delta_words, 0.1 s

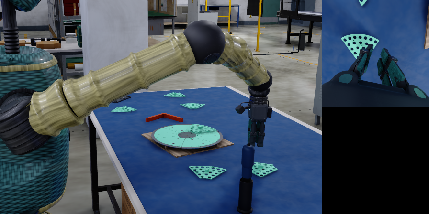R 355 551 1483, 0 100 0, 4 0 100, 24. Base. Camera 646, 0 27 96, 100 0 0

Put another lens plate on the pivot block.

R right 15 down 7 near 31 cw 3 B500500500
